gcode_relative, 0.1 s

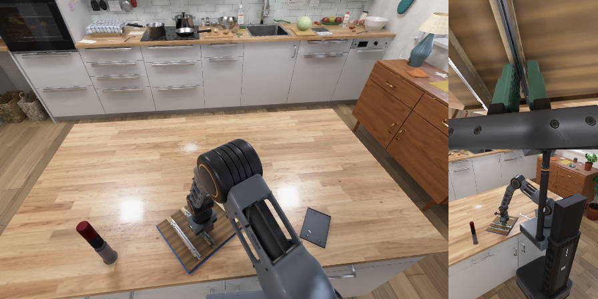R 431 213 34, -1 1 -100, 60 -80 -1, 14. Base. Camera 23 161 829, 73 -5 -68, -7 -100 0

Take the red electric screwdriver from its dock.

G4 P0
